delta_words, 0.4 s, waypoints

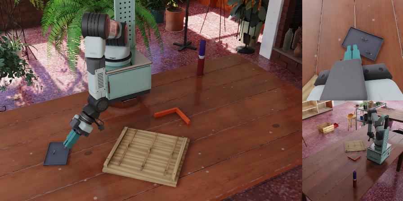R -338 1007 1230, -57 71 -41, -58 0 81, 6. Camera 1068, 1 54 84, 100 -2 0

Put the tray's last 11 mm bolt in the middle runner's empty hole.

R right 76 up 11 away 22 tipaway 9 ccw 23 tipright 9 close 6
